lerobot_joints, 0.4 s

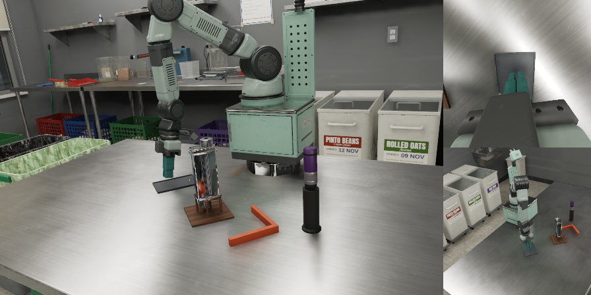R joints 41 50 -4 133 -29 -15 16, 272 -277 42, 18 -8 -98, -50 -87 -2, 6. Camera 1164 505 480, -81 -50 -29, -50 86 -9
{"j1.pos": 40.8, "j2.pos": 50.2, "j3.pos": -4.3, "j4.pos": 132.6, "j5.pos": -29.2, "j6.pos": -15.2, "j7.pos": 15.6, "grip.pos": 6}

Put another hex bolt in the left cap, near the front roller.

{"j1.pos": 49.0, "j2.pos": 44.7, "j3.pos": 4.2, "j4.pos": 138.8, "j5.pos": -40.9, "j6.pos": -31.2, "j7.pos": 10.9, "grip.pos": 0}
